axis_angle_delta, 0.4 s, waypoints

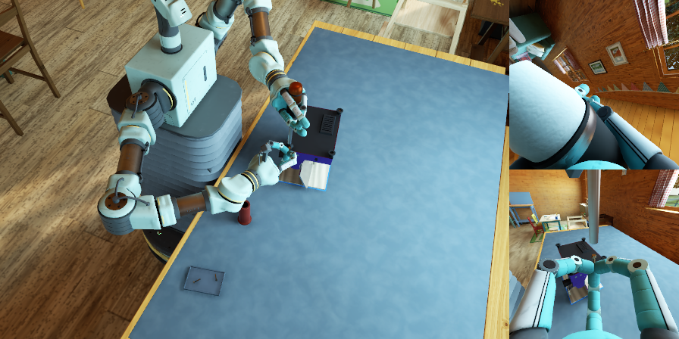R 496 -169 1086, 34 93 -12, 79 -35 -50, 0, tips 0 -8 132, 6 4 133, -7 3 132. L 545 -227 1278, 73 -69 -2, 69 73 1, 20, tips 0 -20 140, 11 -12 155, -15 -8 155. Base. Camera 718 -947 2034, -24 57 -79, 92 40 1

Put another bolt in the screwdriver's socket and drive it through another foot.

right position: -0.1 0.2 0.7; thumb: 0.0 0.4 -0.2; index: -0.3 -0.2 -0.2; middle: 0.5 -0.2 -0.3
left position: 0.0 0.0 0.0; rotation: 0.73 0.68 -0.01 0.4; gripper: 2.6; thumb: 0.4 -1.5 -1.2; index: 0.0 0.8 -0.1; middle: 0.0 0.8 -0.1
base: 0.0 0.0 0.0
